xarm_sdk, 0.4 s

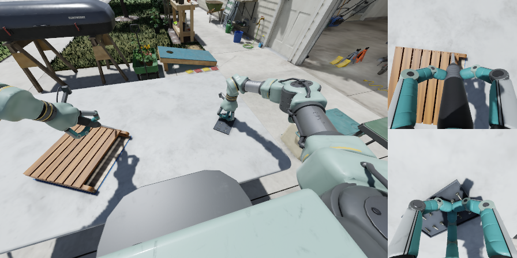R 595 -359 769, 0 0 -100, -30 -96 0, 0, tips 0 -8 132, 7 4 132, -7 4 132. L 553 300 956, 47 -17 -87, 11 -96 25, 27, tips 0 24 132, 17 -9 133, -19 -10 133. Base. Head -15 50. Camera 101 -19 1352, 61 -16 -77, -26 -97 0
right.set_servo_cartesian([595.4, -358.7, 768.7, 180.0, 0.3, -17.2])
right.set_gripper_position(0)
right.move_thumb(0.0, -8.0, 132.1)
right.move_index(6.6, 4.1, 132.3)
right.move_middle(-7.1, 3.6, 132.2)
left.set_servo_cartesian([553.4, 300.0, 956.2, 163.8, -25.5, 13.6])
left.set_gripper_position(162)
left.move_thumb(0.0, 23.9, 132.3)
left.move_index(17.1, -9.1, 132.5)
left.move_middle(-18.9, -10.0, 132.7)
base.move(0.0, 0.0, 0.0)
head.move(-15.0, 50.5)

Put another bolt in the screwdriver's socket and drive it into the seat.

right.set_servo_cartesian([595.7, -358.5, 791.0, 180.0, 0.2, -17.1])
right.move_thumb(0.0, -4.8, 130.0)
right.move_index(1.8, 1.3, 129.1)
right.move_middle(-3.0, 2.0, 129.2)
left.set_servo_cartesian([552.9, 300.1, 957.4, 163.7, -25.5, 13.6])
left.set_gripper_position(73)
left.move_thumb(0.0, 8.0, 121.5)
left.move_index(1.4, 3.8, 120.0)
left.move_middle(-1.9, 2.9, 119.7)
base.move(0.0, -0.1, 0.0)
head.move(-14.9, 50.5)
